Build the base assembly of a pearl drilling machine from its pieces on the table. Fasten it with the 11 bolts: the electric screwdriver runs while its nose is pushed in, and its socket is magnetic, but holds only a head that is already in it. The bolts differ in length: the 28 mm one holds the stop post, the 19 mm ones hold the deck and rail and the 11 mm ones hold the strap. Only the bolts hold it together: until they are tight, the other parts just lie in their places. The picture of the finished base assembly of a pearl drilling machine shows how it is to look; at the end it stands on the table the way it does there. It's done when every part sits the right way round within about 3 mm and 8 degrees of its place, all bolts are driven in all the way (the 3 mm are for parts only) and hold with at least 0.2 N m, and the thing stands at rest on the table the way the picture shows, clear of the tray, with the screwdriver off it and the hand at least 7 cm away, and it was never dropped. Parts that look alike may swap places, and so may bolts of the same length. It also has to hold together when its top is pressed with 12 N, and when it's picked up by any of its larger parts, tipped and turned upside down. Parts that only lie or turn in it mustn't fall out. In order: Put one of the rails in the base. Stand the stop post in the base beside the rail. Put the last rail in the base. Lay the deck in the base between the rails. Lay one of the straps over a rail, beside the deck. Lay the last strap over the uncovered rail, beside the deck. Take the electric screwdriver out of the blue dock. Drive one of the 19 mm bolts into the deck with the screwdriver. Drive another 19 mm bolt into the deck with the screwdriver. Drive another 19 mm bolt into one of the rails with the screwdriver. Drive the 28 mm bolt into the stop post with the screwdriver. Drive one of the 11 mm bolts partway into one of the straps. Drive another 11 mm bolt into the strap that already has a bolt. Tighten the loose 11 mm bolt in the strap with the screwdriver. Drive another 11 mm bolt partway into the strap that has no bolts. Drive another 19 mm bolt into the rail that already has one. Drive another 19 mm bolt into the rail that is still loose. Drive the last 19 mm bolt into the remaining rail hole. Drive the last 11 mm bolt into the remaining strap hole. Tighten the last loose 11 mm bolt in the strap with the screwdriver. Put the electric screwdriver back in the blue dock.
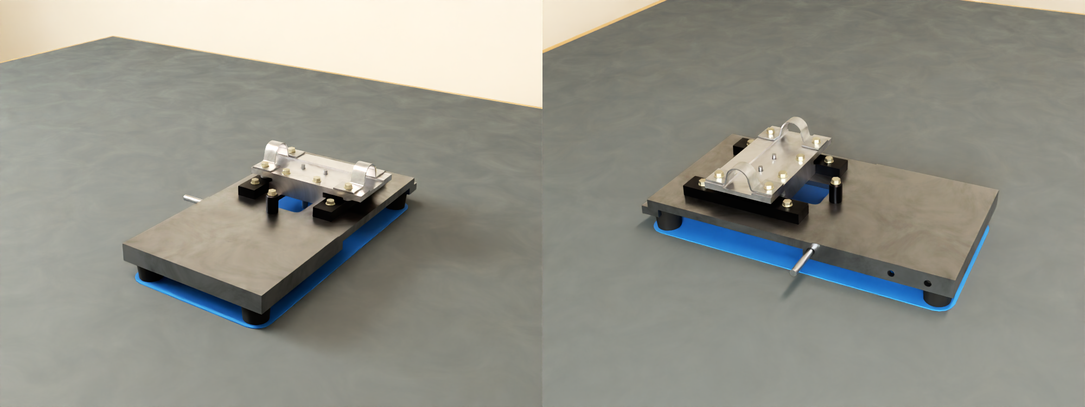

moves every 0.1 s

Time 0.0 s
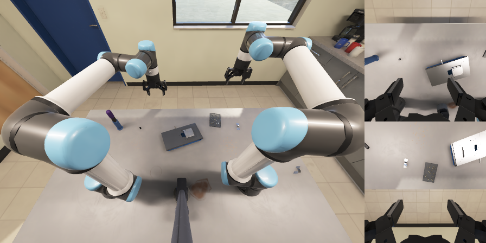C553 R580617414500600499400500499085 L455633405499600499600501501086

hold
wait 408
R501501500500500500460 L499501500500500500460
R510507496500498500460 L494508498500500500460
R521515491500496500460 L486518495500500500460
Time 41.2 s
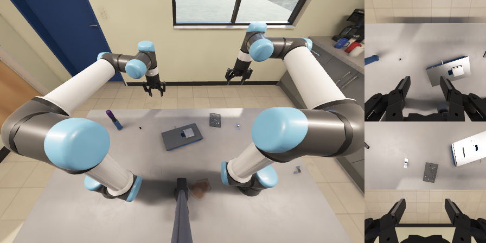C553 R582619413500600499400500497063 L454635405499600499600501501047

R531522487500494500471 L479527493500500500478
R537527484500492500500 L474532492
R540529483500492500500 L472535492
R541529483500492499500 L472536492
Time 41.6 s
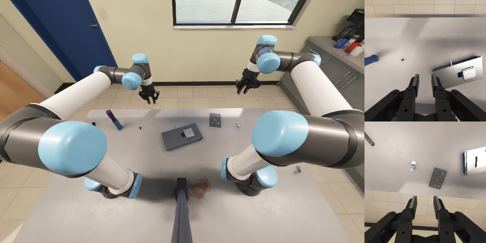C553 R597630406499600499401499487035 L443649402500600499600500501026

R541530483501491499500 L471536491
R541531482501491499500 L470537491
R541530482500492499500 L470536491
R541529482500492499500 L471536492
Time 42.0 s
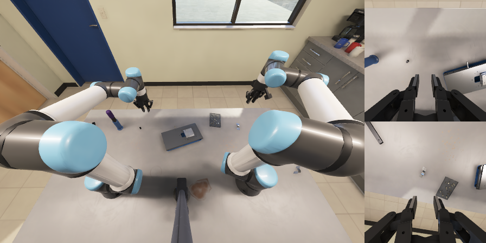C553 R615644399498600500404498474035 L431665398500600499600500501026

R543530483500491499500 L471537492
R543530483500491499500 L470537491
R542530483500492499500 L471535491
R542531483500492499500 L473534491
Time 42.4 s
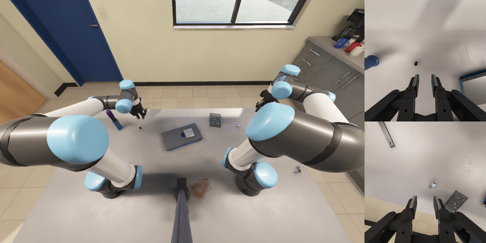C553 R634657391498600500408498461035 L418681394500600499600500501026

R541530483500492499500 L479526494
R541531483500492499500 L485519496
R541530483500492498500 L492510498
R542530483500491498500
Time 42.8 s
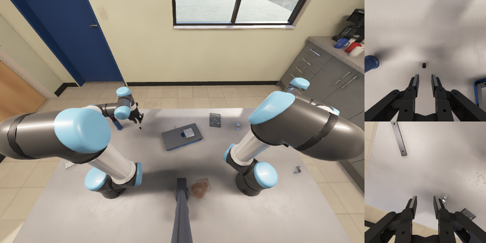C553 R652671383498600500413498450035 L411690392500600499600500501026

R542530483500491499500
R542530483500492499500
R542531482500492499500
R539529483500492499500
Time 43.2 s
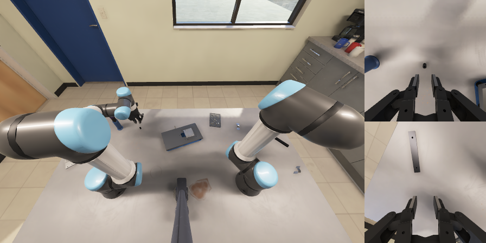C553 R670684376498600500421498439035 L411690392500600499600500501026

R532524486500493499500
R524517490500495499500
R513508495
R505503498
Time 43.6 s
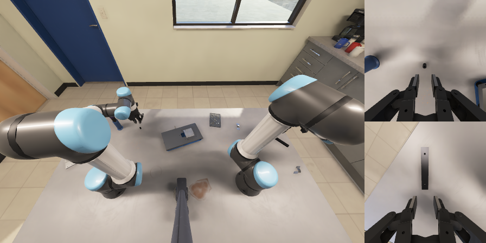C553 R681692371498600500426498433035 L411690392500600499600500501026

hold
R500500501500500499500
hold
R500500500
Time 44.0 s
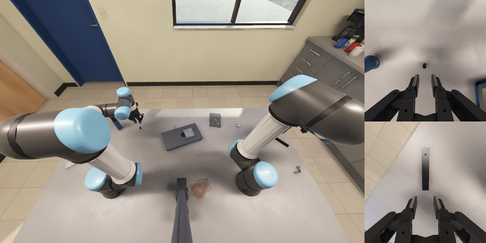C553 R681692371499600500426499433035 L411690392500600499600500501026

hold
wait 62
R500503500
R500514500
R500526499
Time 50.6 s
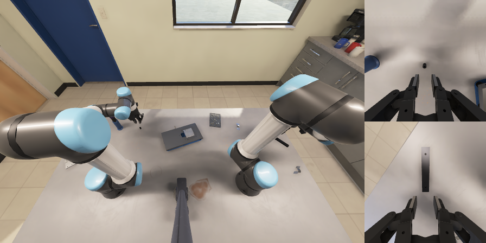C553 R681696371499600500426499433035 L411690392500600499600500501026

R500531498
R500530499
R500523500
R500515500
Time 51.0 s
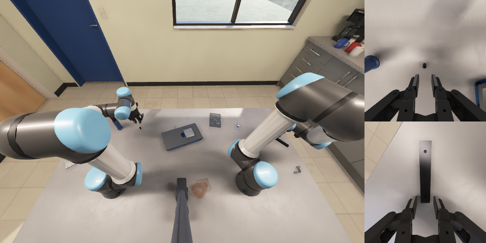C553 R681707371499600500426499433035 L411690392500600499600500501026

R500507499
hold
hold
hold
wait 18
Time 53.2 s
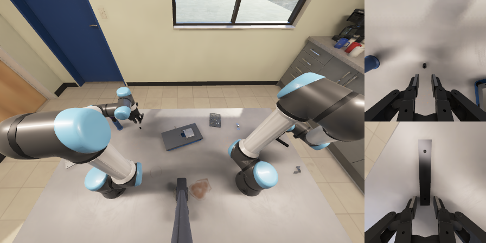C553 R681709370499600500426499433035 L411690392500600499600500501026

R500500500500500500465
hold
hold
hold
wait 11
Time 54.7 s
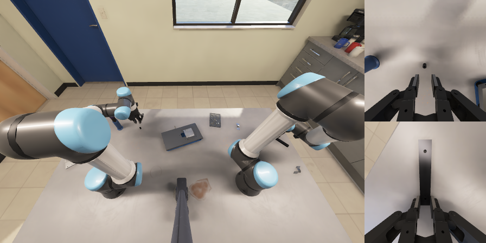C553 R681709370499600500426499433020 L411690392500600499600500501026

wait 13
R499498500
R496486500500505500500
R491472501500512500500
R477469501499516500500
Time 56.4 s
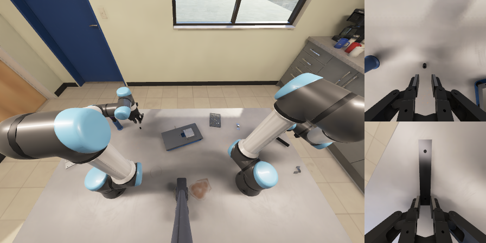C553 R679703371499600501420500440020 L411690392500600499600500501026

R461473500499518500500
R452479499499518500500
R449484499500518500500
R447487499500518500500
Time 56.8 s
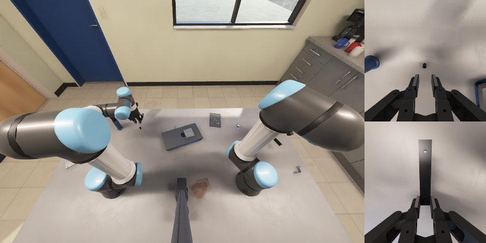C553 R659693370500600500406500465020 L411690392500600499600500501026

R448490499499518501500
R448492499499518501500
R448493499500518501500
R448494499500517501500
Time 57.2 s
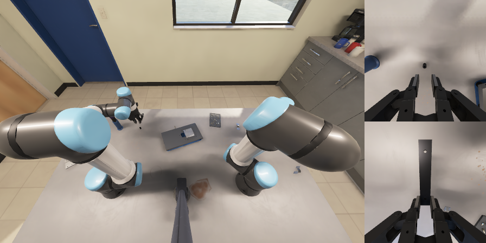C553 R636689370500600500400500492020 L411690392500600499600500501026

R447495500500518501500
R446496500500518501500
R447497500500517501500
R446497499500518501500
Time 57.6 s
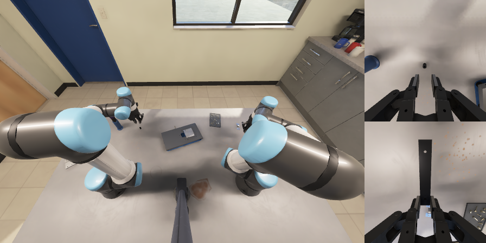C553 R613687370501600500402501519020 L411690392500600499600500501026

R446498499500518501500
R447497499500518501500
R448498499500517502500
R446498500500518502500
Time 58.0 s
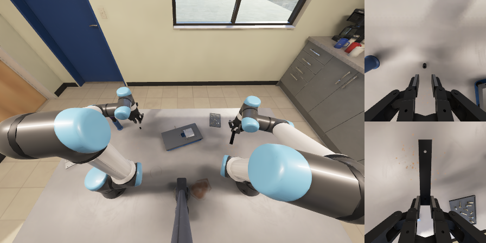C553 R590686369501600500411501545020 L411690392500600499600500501026

R445498500500518501500
R446498500500518501500
R446499500500518502500
R447500499500517502500
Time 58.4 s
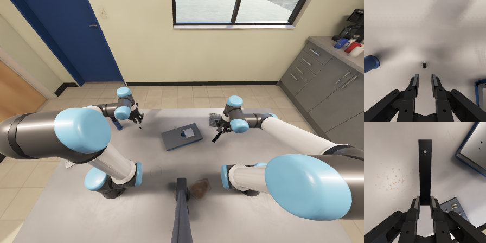C553 R566686369501600500427501568020 L411690392500600499600500501026

R445501500500518502500
R445503500500518502500
R446505500499518502500
R449506500500517501500
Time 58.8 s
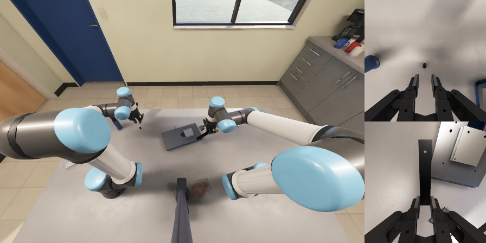C553 R543687368501600500449501586020 L411690392500600499600500501026

R452507500500516501500
R465511500500511502500
R479514500500507502500
R491509500
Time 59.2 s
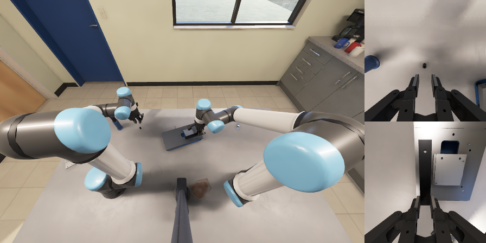C553 R527692368501600499465501594020 L411690392500600499600500501026

hold
hold
R500500501
hold
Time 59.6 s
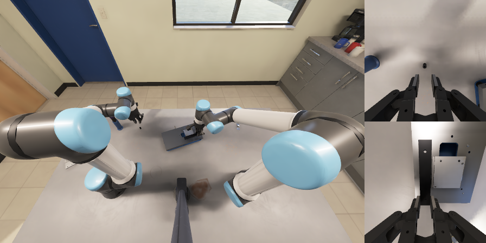C553 R527693368500600500466500594020 L411690392500600499600500501026

R500500500
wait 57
R500500500
R498505500
R496512500501501500500
